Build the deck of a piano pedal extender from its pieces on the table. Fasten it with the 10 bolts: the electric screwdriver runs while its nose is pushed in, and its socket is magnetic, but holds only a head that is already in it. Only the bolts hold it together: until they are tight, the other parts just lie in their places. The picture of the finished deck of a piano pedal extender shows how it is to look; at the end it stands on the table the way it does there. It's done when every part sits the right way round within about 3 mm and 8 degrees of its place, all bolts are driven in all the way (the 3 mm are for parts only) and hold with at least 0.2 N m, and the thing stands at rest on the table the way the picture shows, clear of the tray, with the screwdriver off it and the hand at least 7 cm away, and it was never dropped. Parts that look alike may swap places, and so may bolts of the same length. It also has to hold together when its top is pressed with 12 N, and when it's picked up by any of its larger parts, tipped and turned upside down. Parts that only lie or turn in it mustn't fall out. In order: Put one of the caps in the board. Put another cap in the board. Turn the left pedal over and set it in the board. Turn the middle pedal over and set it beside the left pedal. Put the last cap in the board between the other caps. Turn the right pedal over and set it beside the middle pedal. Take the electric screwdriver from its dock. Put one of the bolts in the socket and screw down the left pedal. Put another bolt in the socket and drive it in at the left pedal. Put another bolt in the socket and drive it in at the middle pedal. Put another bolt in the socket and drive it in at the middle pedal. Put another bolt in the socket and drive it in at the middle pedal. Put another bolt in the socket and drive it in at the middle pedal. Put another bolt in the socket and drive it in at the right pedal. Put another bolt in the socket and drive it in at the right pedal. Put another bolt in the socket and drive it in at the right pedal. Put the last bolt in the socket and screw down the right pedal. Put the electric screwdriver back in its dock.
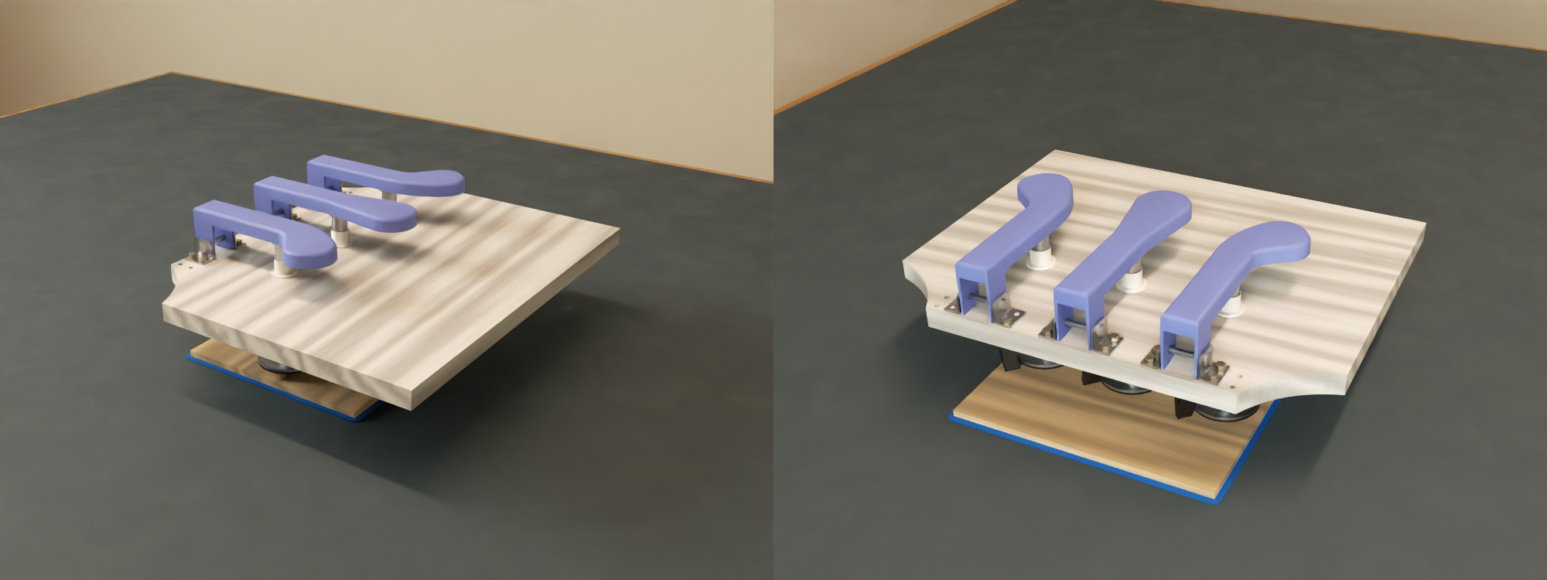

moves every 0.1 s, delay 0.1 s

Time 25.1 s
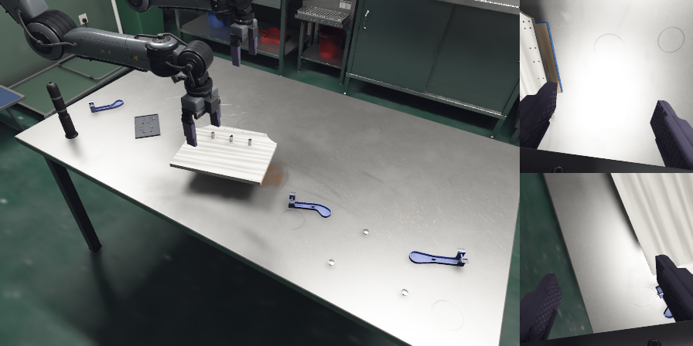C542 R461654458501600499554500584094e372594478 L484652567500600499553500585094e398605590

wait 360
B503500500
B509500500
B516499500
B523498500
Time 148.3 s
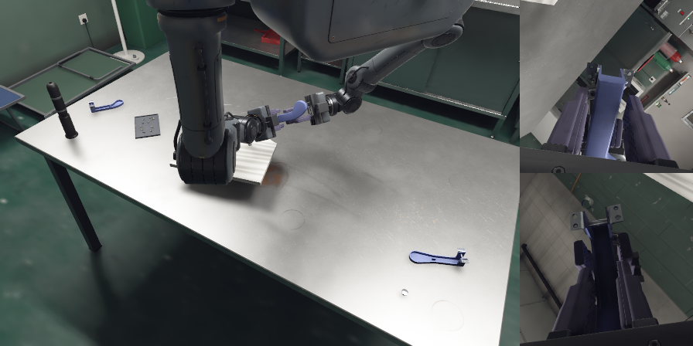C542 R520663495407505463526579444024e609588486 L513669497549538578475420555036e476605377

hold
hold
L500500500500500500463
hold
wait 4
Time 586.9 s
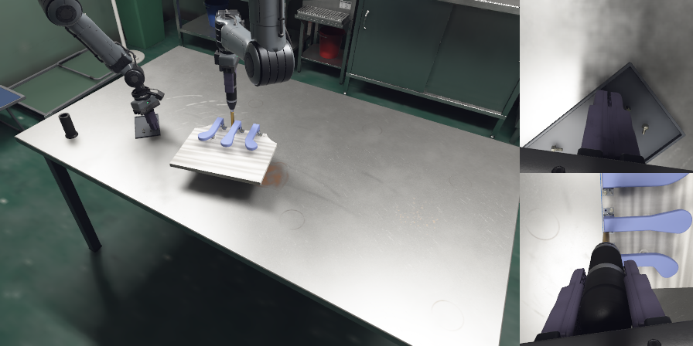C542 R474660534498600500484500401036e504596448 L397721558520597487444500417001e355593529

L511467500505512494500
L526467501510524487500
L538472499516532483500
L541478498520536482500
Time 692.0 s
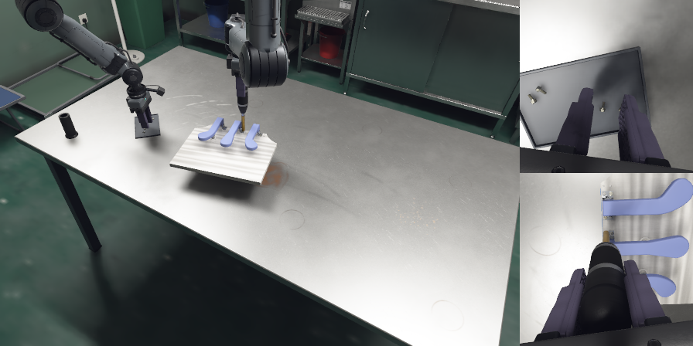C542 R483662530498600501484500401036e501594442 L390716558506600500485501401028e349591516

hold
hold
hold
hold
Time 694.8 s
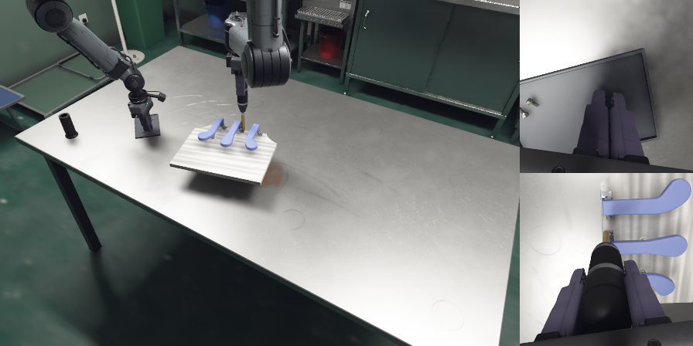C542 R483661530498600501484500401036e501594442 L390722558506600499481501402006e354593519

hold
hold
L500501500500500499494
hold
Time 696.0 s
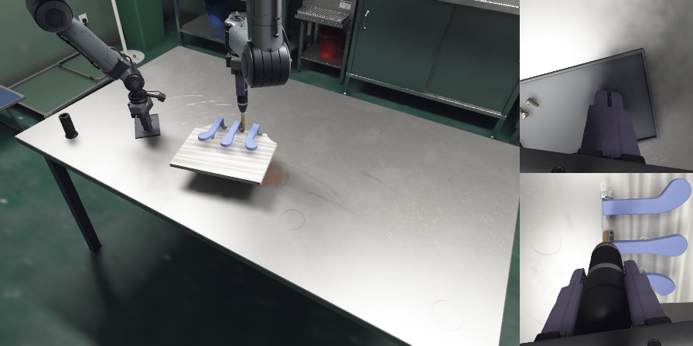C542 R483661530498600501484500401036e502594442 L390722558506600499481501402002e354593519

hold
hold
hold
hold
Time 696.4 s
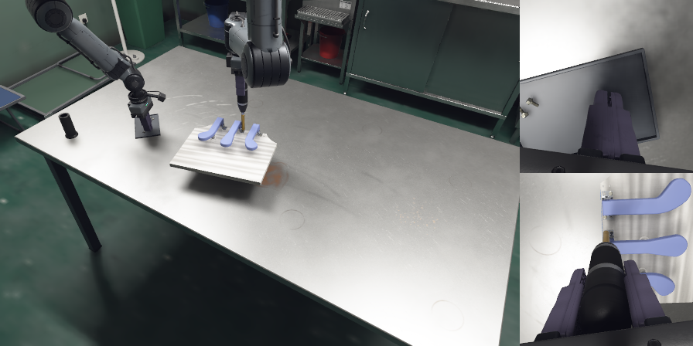C542 R483661530498600501484500401036e501594442 L390722558506600499481501402001e354593519

hold
hold
hold
hold
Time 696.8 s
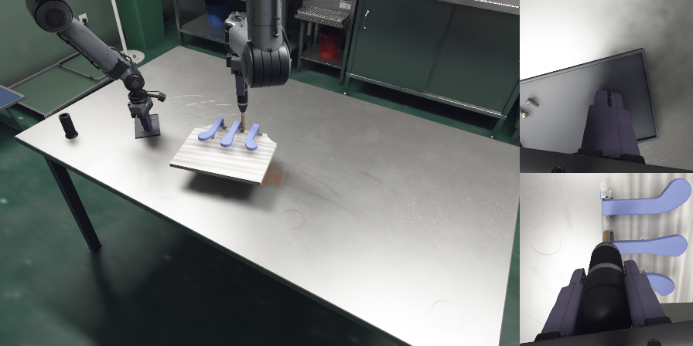C542 R483661530498600501484500401036e502594442 L390722558506600499481501402001e354593519

hold
hold
hold
hold
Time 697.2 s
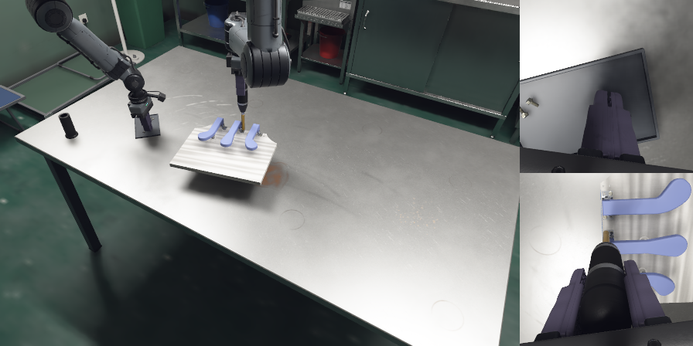C542 R483661530498600501484500401036e501594442 L390722558506600499481501402001e354593519

hold
hold
hold
hold
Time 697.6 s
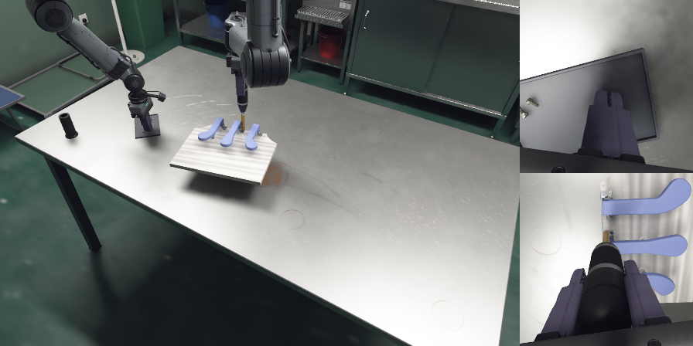C542 R483661530498600501484500401036e502594442 L390722558506600499481501402001e354593519

hold
hold
hold
hold
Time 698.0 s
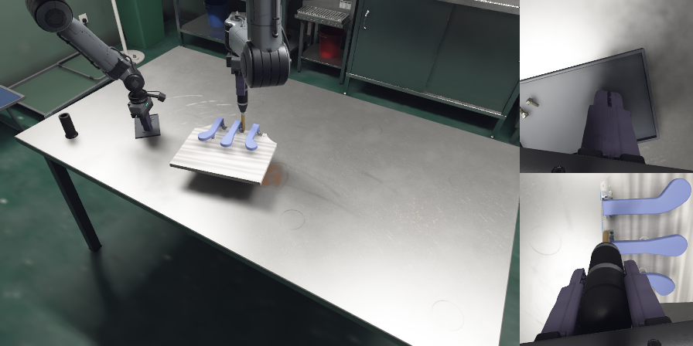C542 R483661530498600501484500401036e502594442 L390722558506600499481501402001e354593519

hold
hold
hold
hold
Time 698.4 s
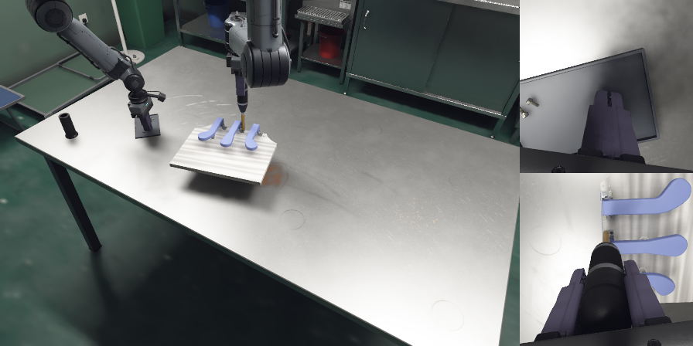C542 R483661530498600501484500401036e501594442 L390722558506600499481501402001e354593519

hold
hold
hold
hold
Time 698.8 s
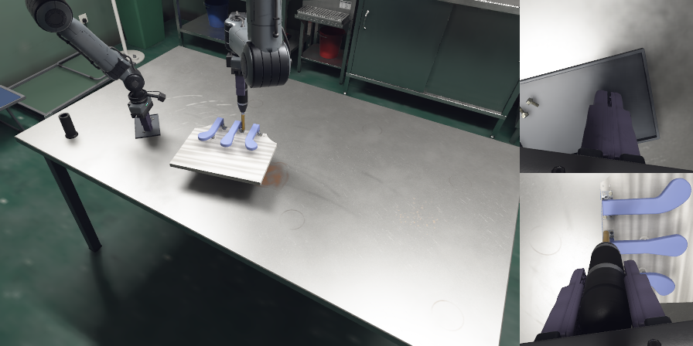C542 R483661530498600501484500401036e502594442 L390722558506600499481501402001e354593519

hold
hold
hold
hold
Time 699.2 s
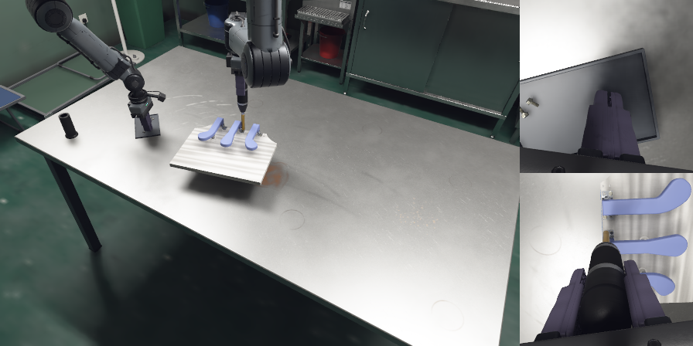C542 R483661530498600501484500401036e502594442 L390722558506600499481501402001e354593519

hold
hold
hold
hold
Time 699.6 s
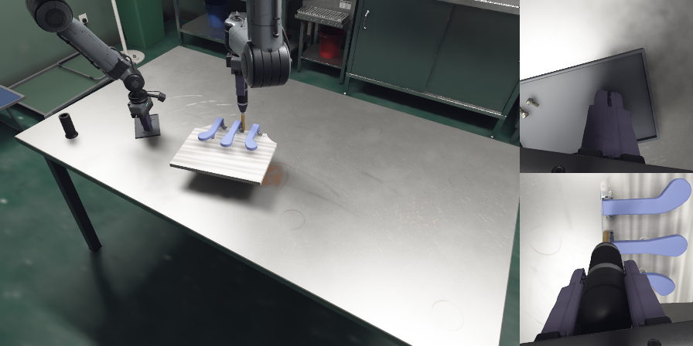C542 R483661530498600501484500401036e501594442 L390722558506600499481501402001e354593519

hold
hold
hold
hold
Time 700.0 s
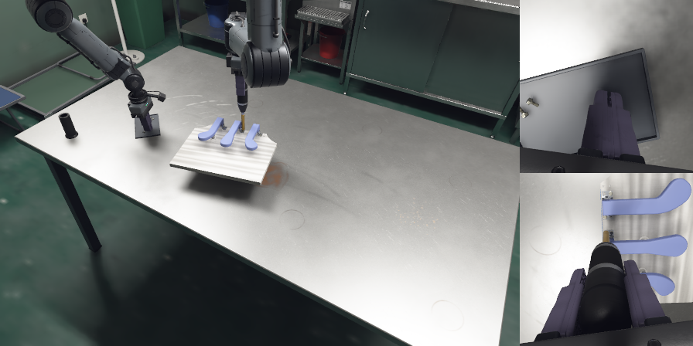C542 R483661530498600501484500401036e502594442 L390722558506600499481501402001e354593519

hold
hold
hold
hold
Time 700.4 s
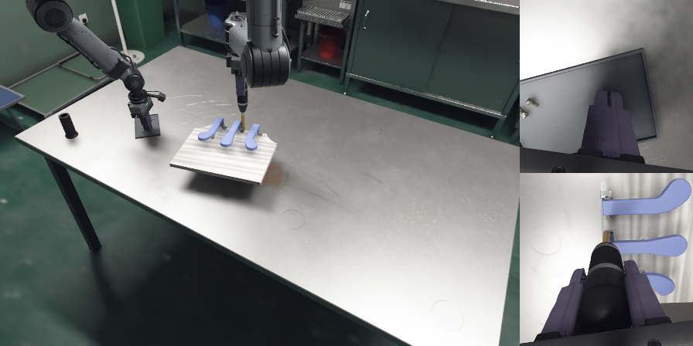C542 R483661530498600501484500401036e502594442 L390722558506600499481501402001e354593519

hold
hold
hold
hold
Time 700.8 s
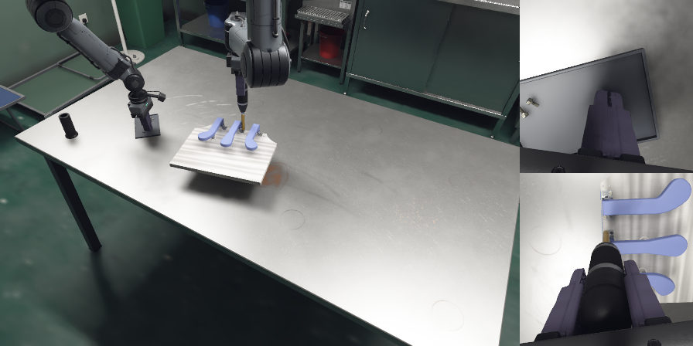C542 R483661530498600501484500401036e502594442 L390722558506600499481501402001e354593519

hold
R500498499 L500498500
R500494496 L501484500500501500500
R499492494 L504471500501505498500e475489491
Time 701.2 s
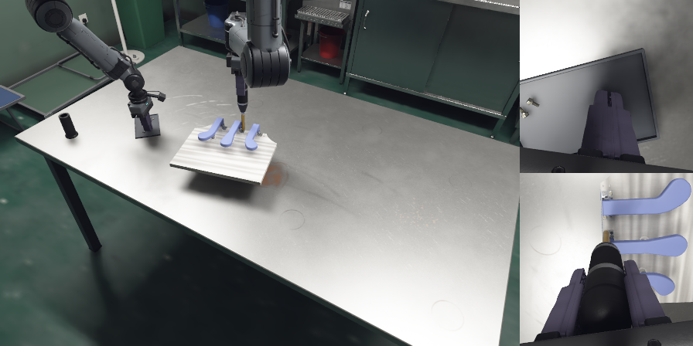C542 R483661530498600501484500401036e501594442 L390722558506600499481501402001e354593519

R497496494 L516468500504518492500
R498502496 L530472501508531487500
R500503498 L538478501512538484500
R500502499 L539483501515540484500
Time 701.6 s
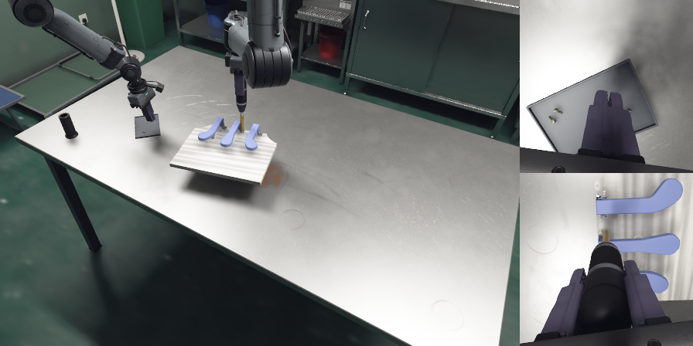C542 R482659528497600501484500401036e502593439 L397709558517598503457510410001e343588517

R500503500 L539485501519540484500e489494516
R500504500 L540484501521540485500
R500504499 L539483501524538486500
R500504499 L540483501527536487500
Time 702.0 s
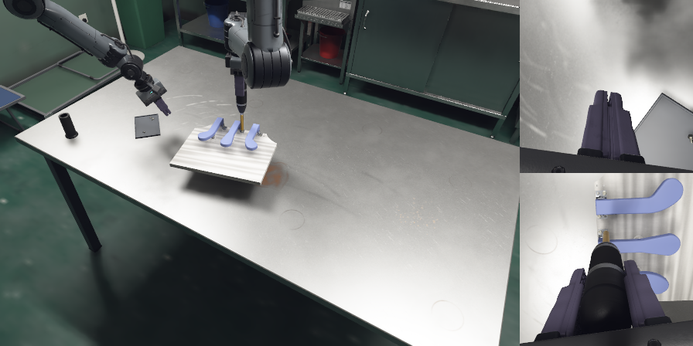C542 R482660528497600500484500401036e502593439 L414701557543590510421543457001e338585523

R499502500 L539483500529534488500
R499502500 L538482500531533488500
R500502500 L538482500534531489500
R500501500 L538483500536528490500
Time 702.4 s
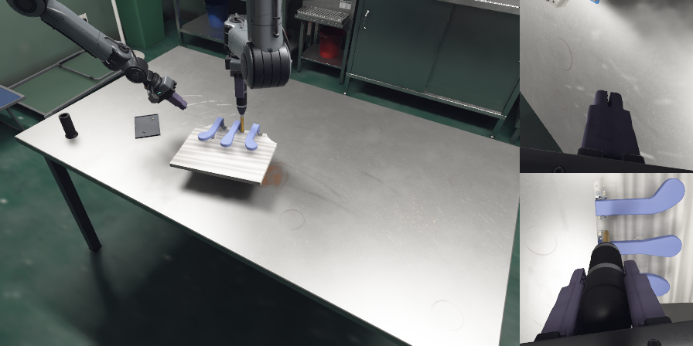C542 R482662528498600501484500401036e501593439 L433693556569570517429562532001e341586528

R500502499 L537483499537525490500
R500503499 L537482499539523491500
R500504499 L537482499541521492500e523509508
L538483500539518492500
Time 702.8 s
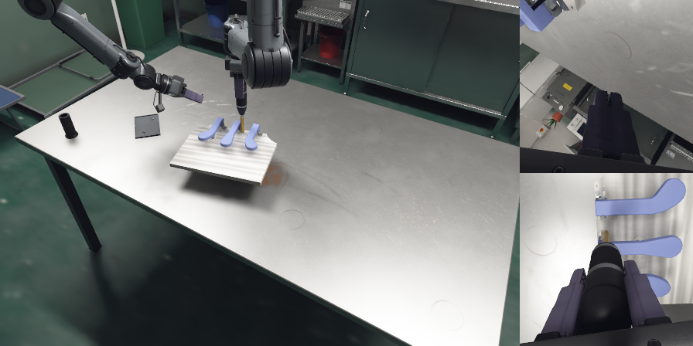C542 R482662528498600501484500401036e502593439 L449686555586547522459535584001e349590531

R500503500 L536490503530512494500
L534498505519506497500
R500503499 L530504506509502499500
L523506506
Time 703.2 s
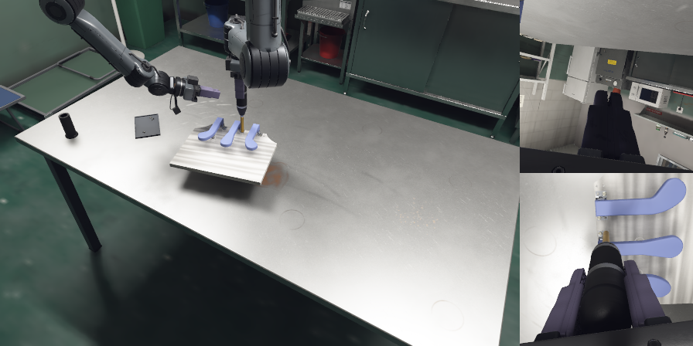C542 R482662528498600501484500401036e502593440 L463683557592531523475502597001e360594532

L512504503500500500500
R500503499 L503502501
hold
R500503499
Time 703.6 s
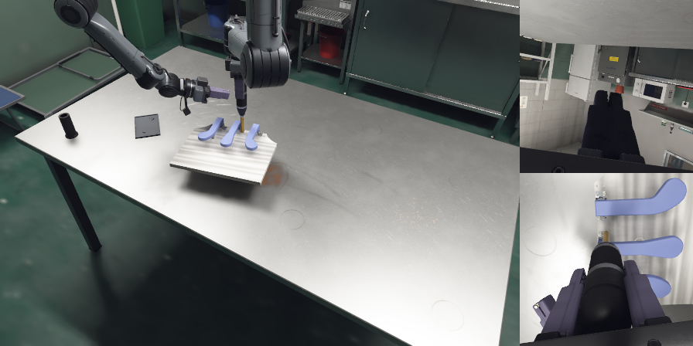C542 R482663528498600501484500401036e501593440 L469685559592530524475500597001e367595532

hold
R500503499
R500503499
hold
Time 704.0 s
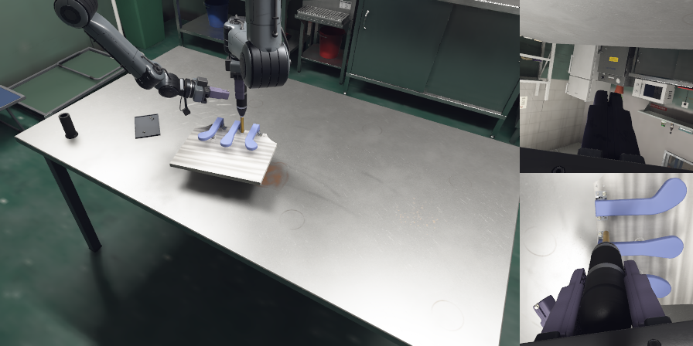C542 R482663528498600501484500401036e501593439 L469685559592530524475500597001e367595532

hold
hold
hold
hold
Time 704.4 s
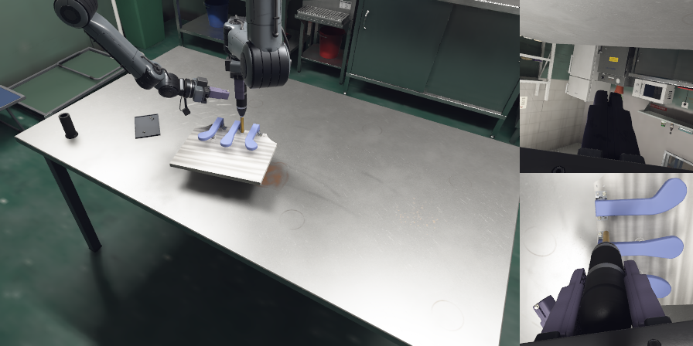C542 R482663528498600501485500401036e501593440 L469685559592530524475500597001e367595532

hold
hold
hold
hold
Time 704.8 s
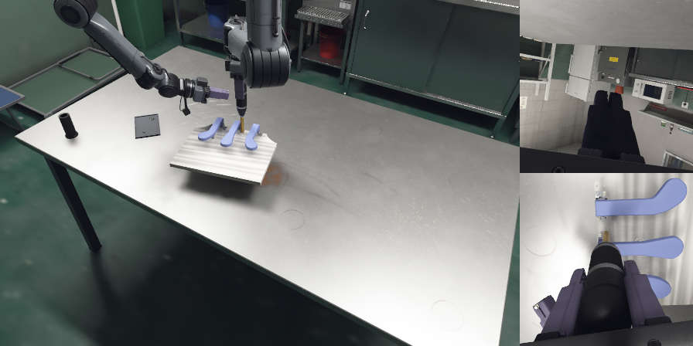C542 R482663528498600501484500401036e501593439 L469685559592530524475500597001e367595532

hold
hold
R500501499
R500499499
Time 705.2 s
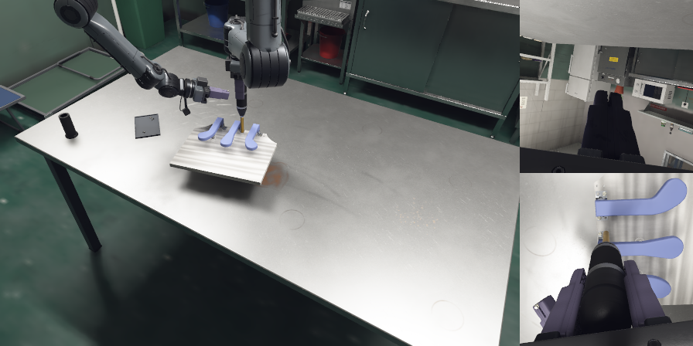C542 R482663528498600501484500401036e501593440 L469685558592530524475500597001e367595532

R500498499
R500499499
hold
hold
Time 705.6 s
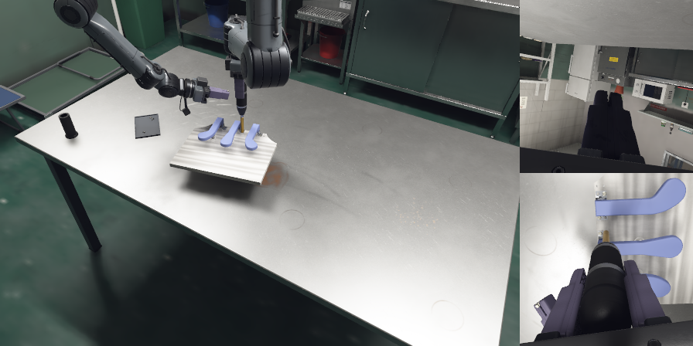C542 R482662528498600501484501401036e502593439 L469685559592531524475500597001e367595532

hold
L500500500
hold
hold
